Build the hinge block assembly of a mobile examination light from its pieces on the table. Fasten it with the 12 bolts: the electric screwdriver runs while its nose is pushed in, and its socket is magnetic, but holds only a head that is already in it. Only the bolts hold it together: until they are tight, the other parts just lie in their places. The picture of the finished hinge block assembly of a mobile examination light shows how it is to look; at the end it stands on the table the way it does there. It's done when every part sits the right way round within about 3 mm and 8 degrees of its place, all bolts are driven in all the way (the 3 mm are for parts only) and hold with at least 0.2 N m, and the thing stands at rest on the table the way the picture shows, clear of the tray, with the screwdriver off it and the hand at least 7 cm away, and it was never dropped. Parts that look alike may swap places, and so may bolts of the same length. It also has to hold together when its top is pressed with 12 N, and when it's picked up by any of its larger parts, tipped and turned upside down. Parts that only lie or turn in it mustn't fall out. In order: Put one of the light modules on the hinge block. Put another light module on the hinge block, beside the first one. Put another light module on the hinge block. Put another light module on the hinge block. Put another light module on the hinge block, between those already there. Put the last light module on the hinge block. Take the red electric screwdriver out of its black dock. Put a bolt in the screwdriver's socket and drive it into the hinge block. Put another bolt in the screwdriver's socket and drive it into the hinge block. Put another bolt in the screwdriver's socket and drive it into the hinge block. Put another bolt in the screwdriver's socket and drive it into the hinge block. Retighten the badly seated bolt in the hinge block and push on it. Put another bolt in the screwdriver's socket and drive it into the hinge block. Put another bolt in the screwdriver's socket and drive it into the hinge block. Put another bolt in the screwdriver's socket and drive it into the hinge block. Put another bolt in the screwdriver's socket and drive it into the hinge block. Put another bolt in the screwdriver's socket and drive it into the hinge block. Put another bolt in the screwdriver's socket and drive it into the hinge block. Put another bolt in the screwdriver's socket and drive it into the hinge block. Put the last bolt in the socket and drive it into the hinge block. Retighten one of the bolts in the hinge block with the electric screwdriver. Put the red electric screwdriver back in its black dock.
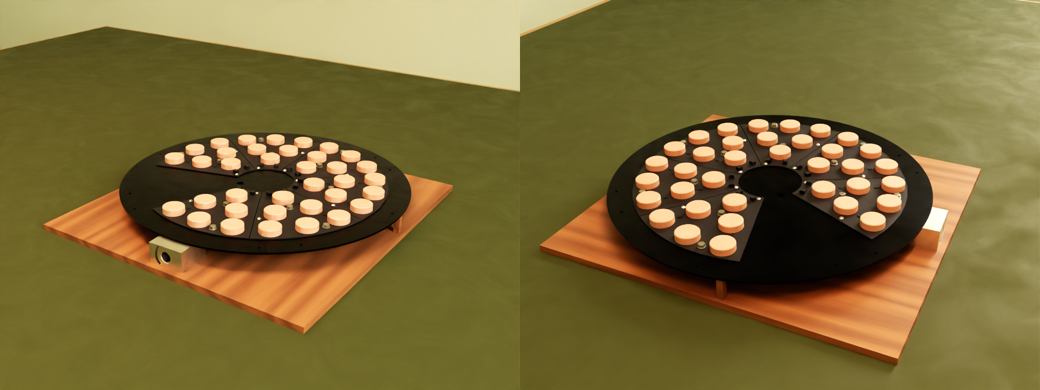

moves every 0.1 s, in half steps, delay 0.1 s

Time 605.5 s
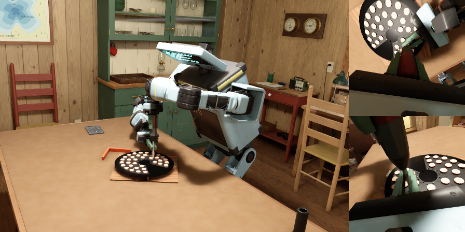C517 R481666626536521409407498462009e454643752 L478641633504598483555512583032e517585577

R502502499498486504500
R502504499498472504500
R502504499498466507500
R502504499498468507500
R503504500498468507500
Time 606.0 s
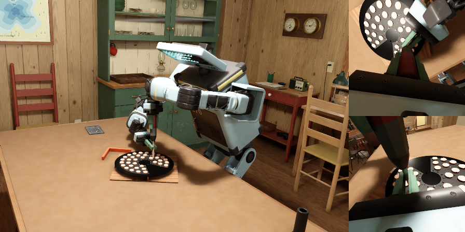C517 R482666627556522420419494441009e456648747 L478641633504598483555512583032e517585577

R503504500498466507500
R503504500498466507500
R503504500498468507500
R503504500498466507500
R503504500498466507500
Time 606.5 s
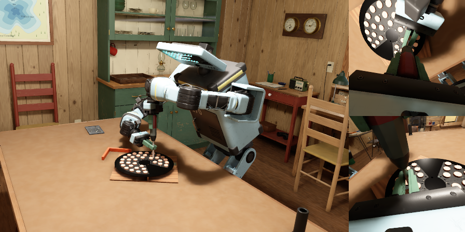C517 R482666627577524441442489419009e453647735 L478641633504598483555512583032e517585577

R501504502498466507500
R501504502499466508500
R501504502499468508500
R501504502498468507500
R501504502498466507500
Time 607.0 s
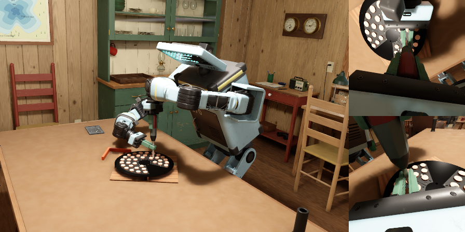C517 R482666628590528468471485405009e451644720 L478641633504598483555512583032e517585577

R501504502498470507500
R502502499500482506500
R502502499500494503514
R502502499500500500507
hold
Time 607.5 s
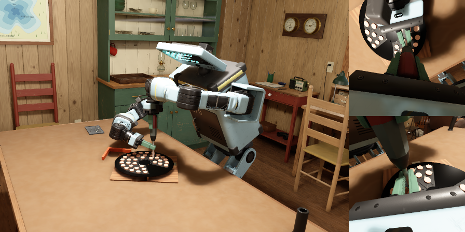C517 R483666629593531482486484402022e451642713 L478641633504598483555512583032e517585577

hold
R499500498501504502500
R499500498502516499500
R499498498500528494500
R499498498500532494500e499510559
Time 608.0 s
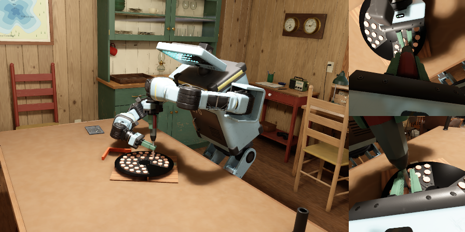C517 R483666628591529471474485405016e451644719 L478641633504598483555512583032e517585577

R499498498500534494500
R497500497502534493500
R497500497502534493500
R497500497502534496500
R499500498502534496500
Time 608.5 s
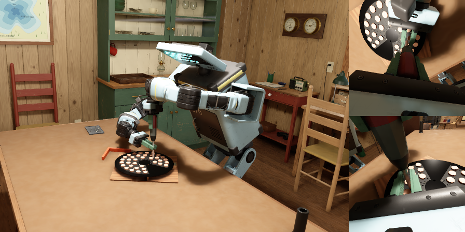C517 R482666627579526444445488418016e453647734 L478641633504598483555512583032e517585577

R497500497500534494500
R497500497502532493500
R497500497502532493500
R497500497500534494500
R499502498500534494500
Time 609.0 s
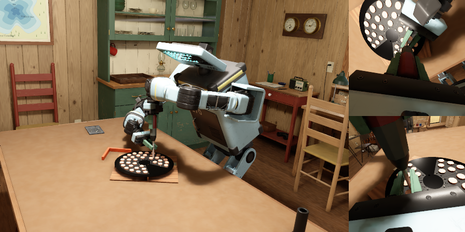C517 R482666626558523422421493439016e456648746 L478641633504598483555512583032e517585577

R496500498500534494500
R496502498503534495500
R497500500502530496500e486472517
R497498500499518496500
hold
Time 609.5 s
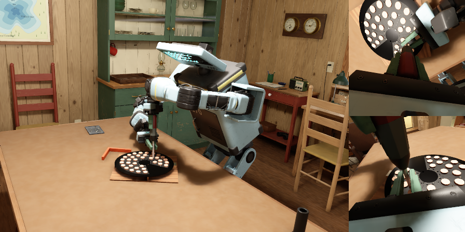C517 R481666626536521409407497463016e455644753 L478641633504598483555512583032e517585577

R502500499500500500500
hold
hold
hold
R500500500500500500484
hold
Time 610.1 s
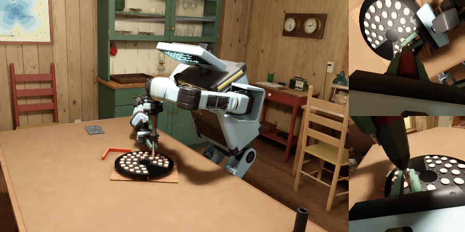C517 R481665626536521409407497463013e455644753 L478641633504598483555512583032e517585577

hold
hold
hold
R500502500500492503500
R500504500500478506500
R503504500498468507500
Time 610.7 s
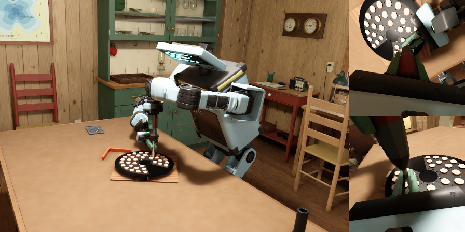C517 R481666626540521411409497458009e456646751 L478641633504598483555512583032e517585577

R503506500498466507500
R501506502498466507500
R501506502498466507500
R503506500499468508500
R503506500499468508500
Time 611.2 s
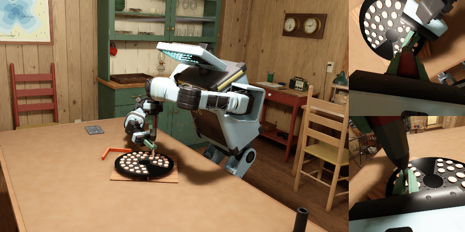C517 R482666627566522428428492431009e455649742 L478641633504598483555512583032e517585577

R501506502499466508500
R501506502499466508500
R501504502499466508500
R501504502498468507500
R501504502498468507500
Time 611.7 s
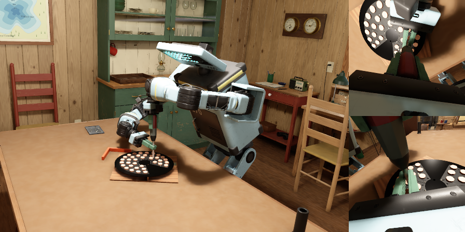C517 R482666628584526452454487412009e452647728 L478641633504598483555512583032e517585577

R501504502499466508500
R501504502499466508500
R501504502498468507500
R501504502500476506500
R502504499500488503514
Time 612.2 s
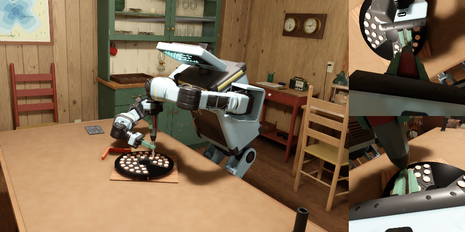C517 R483666629593530479483484403009e451643714 L478641633504598483555512583032e517585577

R502504499500498503507
hold
R499500498502510499500e496496517
R499498498502522496500
R497498497500532494500
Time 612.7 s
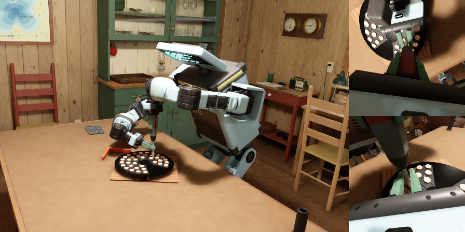C517 R483666628592530477481484403016e451643717 L478641633504598483555512583032e517585577

R497498497500534494500
R499500498502534493500
R497500497502534493500
R497500497502534496500
R497500497502534496500
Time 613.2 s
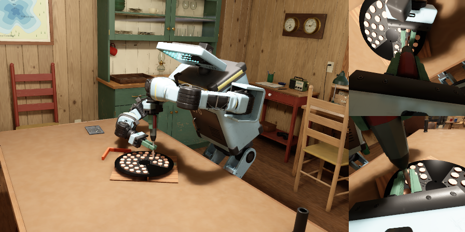C517 R482666627582526449450487414016e453647733 L478641633504598483555512583032e517585577

R497500497502534493500
R497500497502532493500
R499500498500532494500
R499500498500534494500
R497500497500534494500
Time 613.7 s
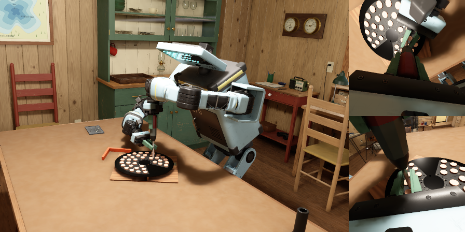C517 R482666627563523426425492434016e456648745 L478641633504598483555512583032e517585577

R497500497500534494500
R497502497502534493500e498484531
R496502498503534495500
R497500500502524496500
R498498501499510498500
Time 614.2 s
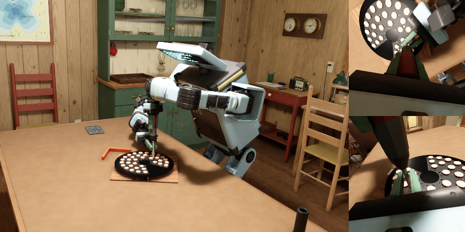C517 R481666626538522410408497460016e455644752 L478641633504598483555512583032e517585577

hold
R500500500500500500500
hold
hold
hold
R499500498500500500484
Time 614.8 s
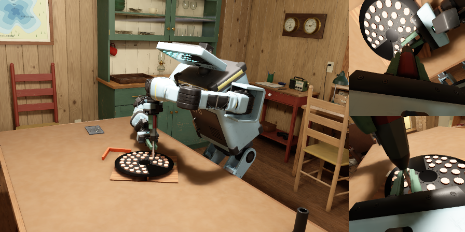C517 R481666626536521409407497463016e455644753 L478641633504598483555512583032e517585577

hold
hold
hold
R500500500498498501500
R502502499500484503500
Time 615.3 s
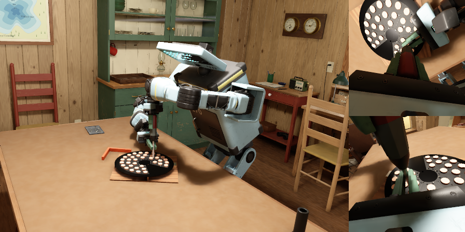C517 R481666626536521409407498462009e456644753 L478641633504598483555512583032e517585577

R503504500500472506500
R503504500498468507500
R503504500498466507500
R503504500498466507500
R503504500498466507500
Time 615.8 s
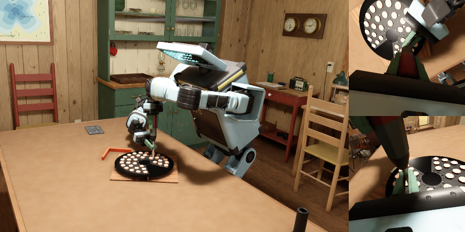C517 R482666627559522422421493439009e456648745 L478641633504598483555512583032e517585577

R503504500498468507500
R503504500498468507500
R503504500498466507500
R503504500498466507500
R501504502499466508500
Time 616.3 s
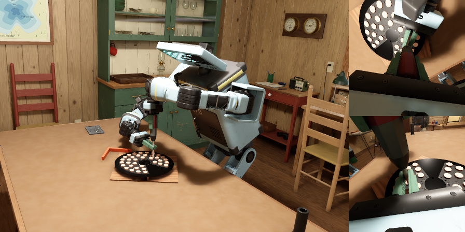C517 R482666627579524444445488417009e453647732 L478641633504598483555512583032e517585577

R501504502499466508500
R501504502498468507500
R501502502498468507500
R501502502498466507500
R501502502500470506500
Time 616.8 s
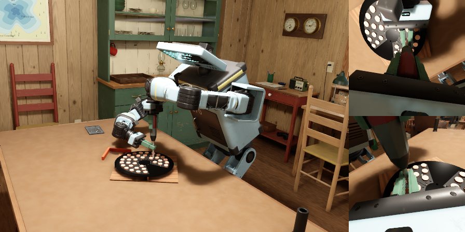C517 R482666628591529471475485404009e451644717 L478641633504598483555512583032e517585577

R501502502498482504500
R502502499500494503515
R502502499500500500507
hold
hold
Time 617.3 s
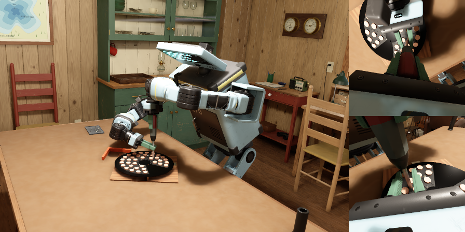C517 R483666628593531481486484402017e451643713 L478641633504598483555512583032e517585577

R500500500500504500500
R499498498502516499500
R499498498502528496500
R499498498500532494500
R497498497500534494500
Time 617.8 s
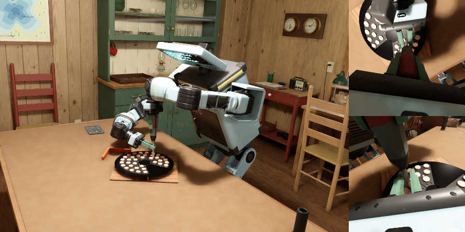C517 R483666628590529468471485405016e452645722 L478641633504598483555512583032e517585577

R497500497502534493500e502510557
R497500497502534493500
R500500497500534494500
R497500497500534494500
R497502497503534495500
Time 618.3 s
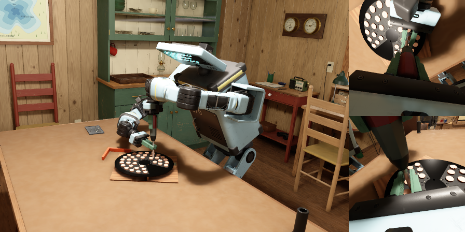C517 R482666627577525441442488419016e454648737 L478641633504598483555512583032e517585577

R497502497503532495500
R499500498500532494500
R499500498500534494500
R497500497500534494500
R496500498500534494500
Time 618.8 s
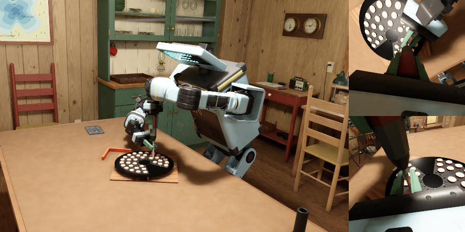C517 R482666627556522420419493442016e457648748 L478641633504598483555512583032e517585577

R496502498502534493500
R499500498500530494500
R499498498500518497500
hold
hold
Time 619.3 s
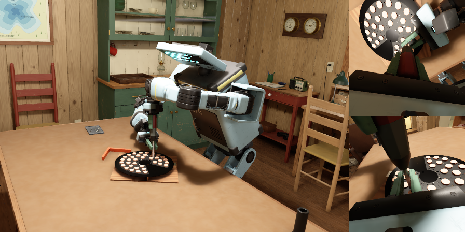C517 R481665626536521409407497463016e456645753 L478641633504598483555512583032e517585577

hold
hold
hold
R500500500500500500484
hold
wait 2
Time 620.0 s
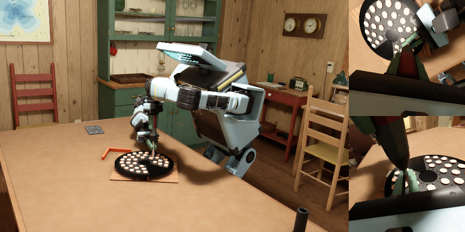C517 R481666626536521409407498463009e456645753 L478641633504598483555512583032e517585577

hold
R500502500500490503500
R503504500500476506500
R503504500498470507500
R503504500498468507500
R503504500498466507500
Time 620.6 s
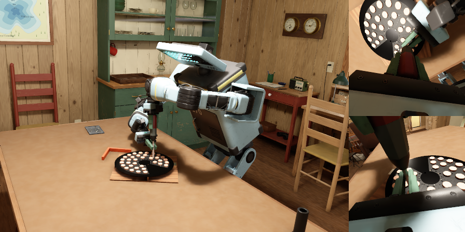C517 R481666626551521417415495447009e457649748 L478641633504598483555512583032e517585577

R503504500498466507500
R503504500498468507500
R503506500499468508500
R503506500499466508500
R501506502499466508500
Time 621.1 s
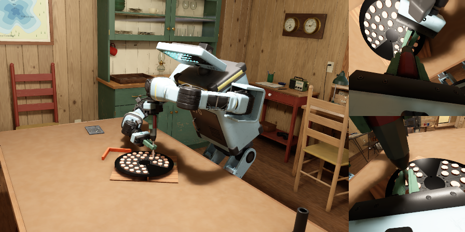C517 R482666627574524437437490423009e455649737 L478641633504598483555512583032e517585577

R501504502498468507500
R501504502498468507500e487482448
R501504502499466508500
R501504502499466508500
R501504502498468507500
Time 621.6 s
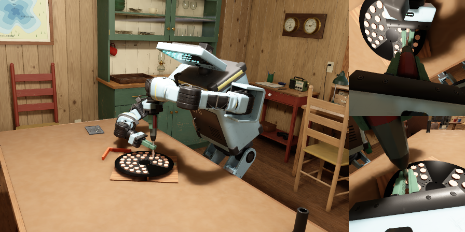C517 R483666628589527463466486407009e451645722 L478641633504598483555512583032e517585577

R501504502498468507500
R500504500500476506500
R502504499501490504514
R500504497500498503507
hold
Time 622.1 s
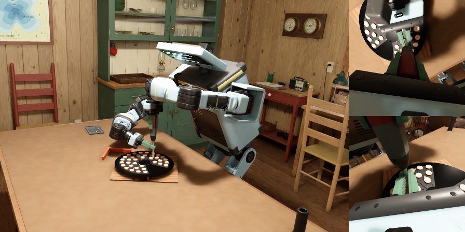C517 R483666629593531482486484402019e451642713 L478641633504598483555512583032e517585577

R499500498502510499500
R499498498502524496500
R499498498500532494500
R499498498500534494500
R497500497500534494500
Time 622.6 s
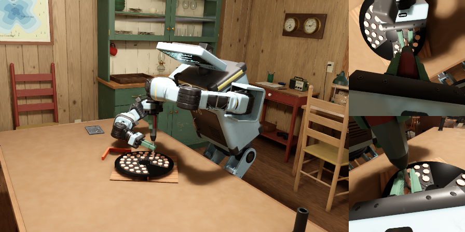C517 R483666628589528465468485406016e452645723 L478641633504598483555512583032e517585577

R497500497502534493500
R499500496502534493500
R499500496502534496500
R499500498502534496500
R497500500502534493500
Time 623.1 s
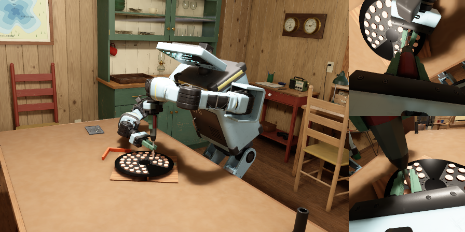C517 R482666627575525439439489421016e455648738 L478641633504598483555512583032e517585577

R497500497502532493500
R497500497500532494500e507498542
R497500497500534494500
R497500500502534493500
R497500500502534493500
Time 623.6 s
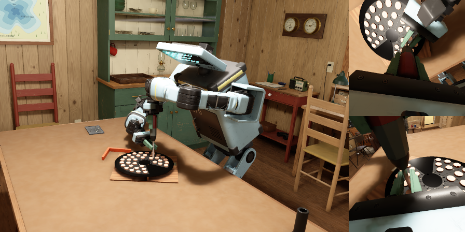C517 R481666626553522418417494444016e457648749 L478641633504598483555512583032e517585577

R496502498502534496500
R499500498500524497500
R499498498
hold
R500500500500500500500
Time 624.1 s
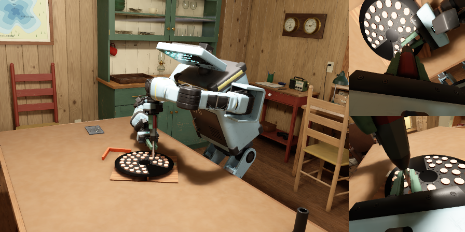C517 R481666626536521409407497462016e456645753 L478641633504598483555512583032e517585577

hold
hold
hold
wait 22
R500500500500500500484
hold
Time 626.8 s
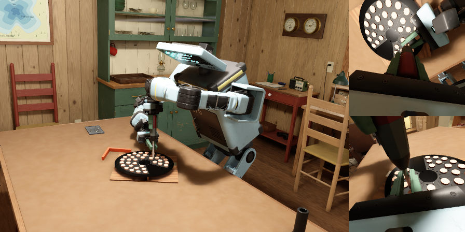C517 R481666626536521409407497463010e456645753 L478641633504598483555512583032e517585577

R500500500
hold
hold
R500502500
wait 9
R500504500500498500500
R502504499500486503500
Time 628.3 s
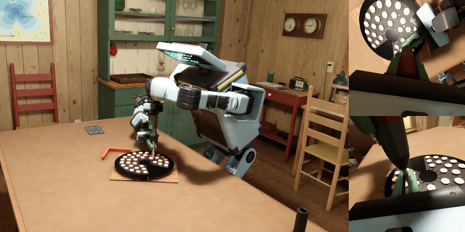C517 R481666626537521409407498462009e456645753 L479641633504598483555512583032e517585577

R503504500500472506500
R503504500498466507500
R503504500498466507500
R503504500498466507500
R503504500499466508500
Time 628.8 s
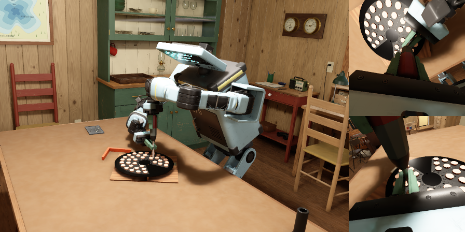C517 R482666627559522422421493439009e457649745 L478641633504598483555512583032e517585577

R503504500499468508500
R503504500498468507500
R503504500498466507500
R503504500499466508500
R503504500499466508500
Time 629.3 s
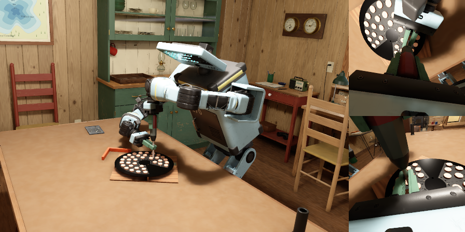C517 R482666627579524444445488417009e454648733 L478641633504598483555512583032e517585577

R501504502498466507500
R501504502498468507500
R501504502498468507500
R501504502499466508500
R501504502499468508500
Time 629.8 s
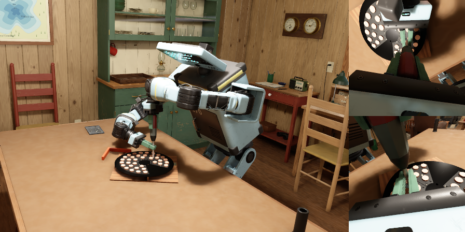C517 R483666628591529471474485405009e452644717 L478641633504598483555512583032e517585577

R500504500500482506500
hold
hold
hold
hold
